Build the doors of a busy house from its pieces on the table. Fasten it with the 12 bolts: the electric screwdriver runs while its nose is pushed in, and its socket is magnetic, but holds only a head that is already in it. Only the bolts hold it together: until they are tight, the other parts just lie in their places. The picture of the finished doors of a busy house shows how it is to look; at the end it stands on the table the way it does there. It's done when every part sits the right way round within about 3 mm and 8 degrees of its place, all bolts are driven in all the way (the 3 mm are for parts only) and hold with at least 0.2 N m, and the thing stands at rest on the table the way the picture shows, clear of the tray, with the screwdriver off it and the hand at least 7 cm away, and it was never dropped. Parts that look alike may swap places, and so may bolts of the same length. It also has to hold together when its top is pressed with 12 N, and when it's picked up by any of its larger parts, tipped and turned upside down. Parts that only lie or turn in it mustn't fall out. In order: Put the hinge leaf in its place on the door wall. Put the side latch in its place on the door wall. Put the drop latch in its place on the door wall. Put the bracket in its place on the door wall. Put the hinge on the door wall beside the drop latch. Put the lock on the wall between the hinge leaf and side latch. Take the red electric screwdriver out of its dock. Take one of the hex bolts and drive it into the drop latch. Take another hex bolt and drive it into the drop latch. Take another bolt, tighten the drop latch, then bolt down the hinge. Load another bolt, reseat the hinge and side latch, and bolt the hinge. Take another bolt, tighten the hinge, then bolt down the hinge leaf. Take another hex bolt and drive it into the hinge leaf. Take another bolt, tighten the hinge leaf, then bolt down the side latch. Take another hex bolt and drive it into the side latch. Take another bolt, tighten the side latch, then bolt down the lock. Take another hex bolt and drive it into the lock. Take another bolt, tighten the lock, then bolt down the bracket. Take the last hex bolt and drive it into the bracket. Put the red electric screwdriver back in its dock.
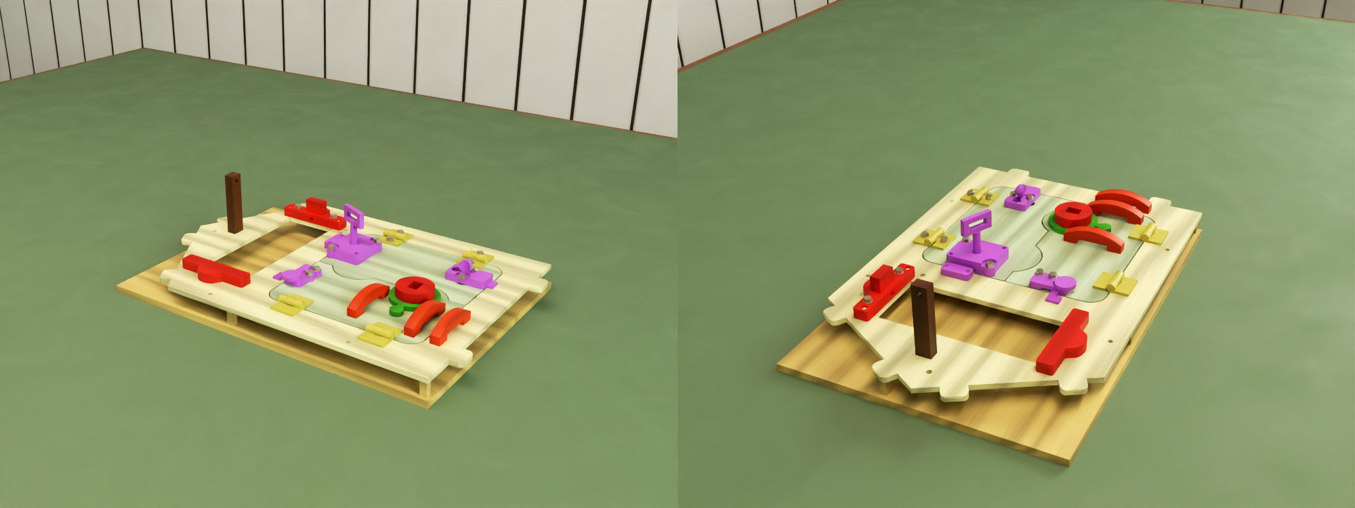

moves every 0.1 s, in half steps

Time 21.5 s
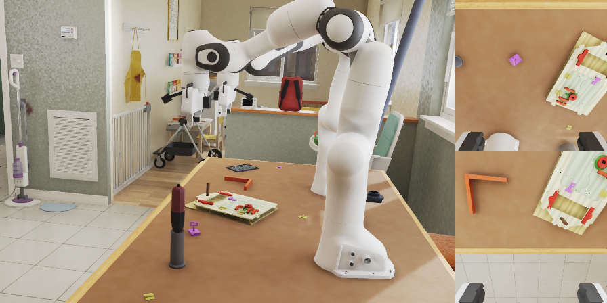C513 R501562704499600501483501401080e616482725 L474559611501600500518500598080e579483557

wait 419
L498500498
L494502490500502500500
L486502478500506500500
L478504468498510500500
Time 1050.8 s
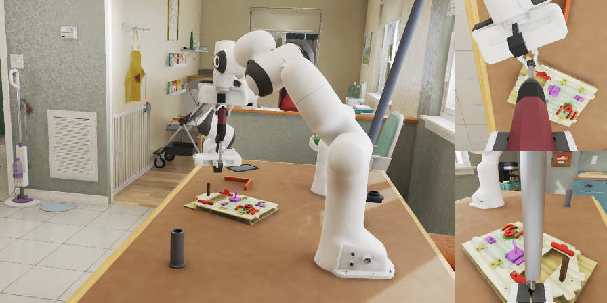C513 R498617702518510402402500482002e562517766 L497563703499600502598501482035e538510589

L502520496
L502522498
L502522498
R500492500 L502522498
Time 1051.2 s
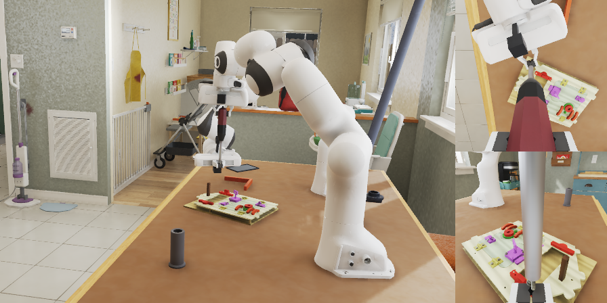C513 R498617702518510402402500482002e561517766 L498564702499600502598502482035e539509588

L500524496
hold
hold
hold
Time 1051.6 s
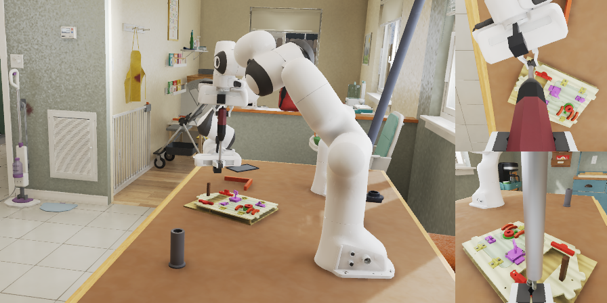C513 R498617702518510402402500482002e561517766 L497564702499600502598502482035e538509588

L502524498
hold
L502522498
L500518498
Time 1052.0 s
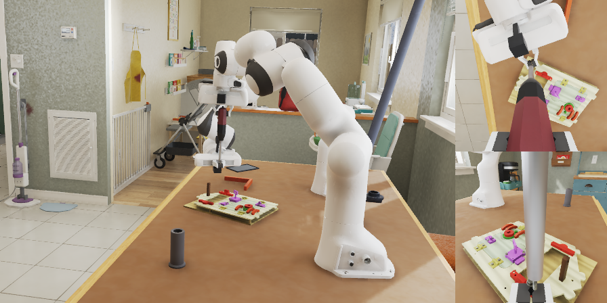C513 R498617702518510402402500482002e561517766 L497564703498600502598502482035e539509588

L500518498
L500514498
L500512498
hold
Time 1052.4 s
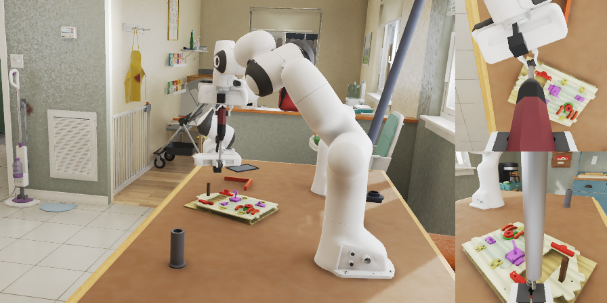C513 R498616702518510402402500482002e562517766 L497563703499600502598501482035e538510589

hold
hold
hold
hold
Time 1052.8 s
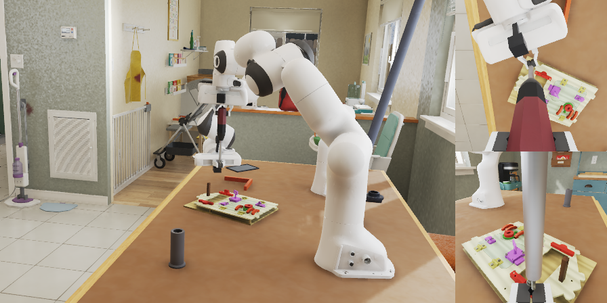C513 R498617702518510402402500482002e562517766 L497563703499600502598501482035e538510589

hold
hold
hold
hold
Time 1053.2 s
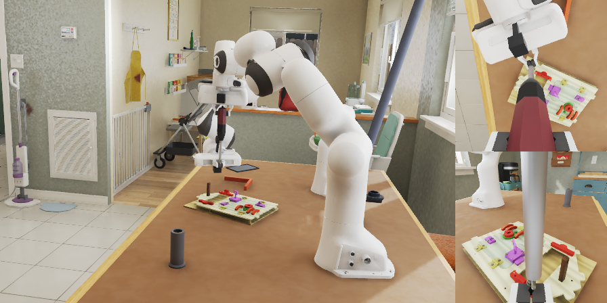C513 R498617702518510402402500482002e562517766 L497564703499600502598501482035e538510589

hold
hold
hold
L502512498
